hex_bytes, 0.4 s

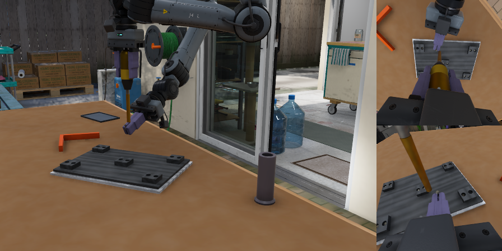R -176 314 1141, -49 44 -75, -83 0 55, 2. L -174 146 1121, -1 100 -1, 87 0 -49, 35. Base. Camera 400, 0 26 97, 100 -1 0

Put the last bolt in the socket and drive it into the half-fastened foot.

8068027FE800800800FFF80A7688727FC7FF954BA2800800800
